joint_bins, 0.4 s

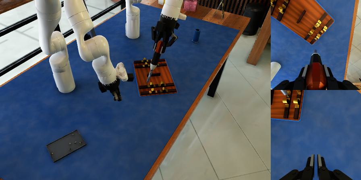R joints -13 22 1 122 -28 38 83, 417 -323 884, 8 27 -96, 74 -66 -13, 6. L joints 43 35 15 66 -27 76 74, 485 -83 1040, -8 -31 -95, 99 -17 -3, 30. Camera 875 -878 1617, -40 60 -70, 84 55 0

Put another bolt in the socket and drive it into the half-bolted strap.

134 130 162 129 132 133 55 24 128 130 118 120 162 134 199 1
